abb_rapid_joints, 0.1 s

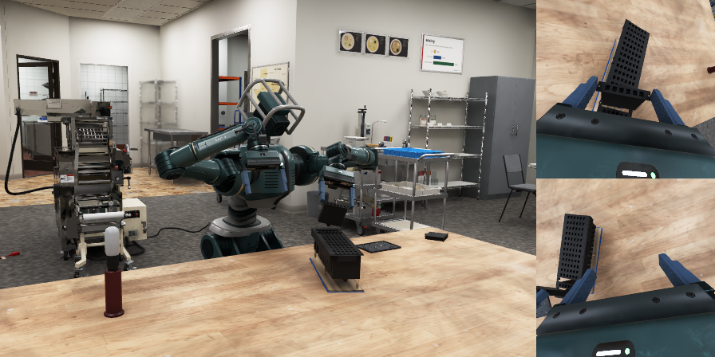R joints 131 76 -99 116 87 -98 57, 428 -384 265, 46 -17 -87, -34 -94 0, 110. L joints 100 10 -84 90 76 -61 -125, 509 -138 212, 44 -52 -73, -57 -79 22, 93. Torso joints 250. Base. Camera 1445 -1393 502, -70 70 -14, 70 71 2
T_ROB_R: MoveAbsJ [130.8,76.4,-99.0,116.3,86.8,-97.7,56.7], vmax, fine, tool0;
T_ROB_R: g_MoveTo 110.0;
T_ROB_L: MoveAbsJ [99.7,9.5,-83.6,89.6,75.7,-61.5,-124.9], vmax, fine, tool0;
T_ROB_L: g_MoveTo 93.0;
Set_torso [249.6];
Set_base [0.0,0.0,0.0];

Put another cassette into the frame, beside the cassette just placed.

T_ROB_L: MoveAbsJ [99.6,9.6,-83.7,90.0,75.5,-61.5,-124.5], vmax, fine, tool0;
T_ROB_L: g_MoveTo 79.9;
Set_base [0.0,-0.1,0.0];
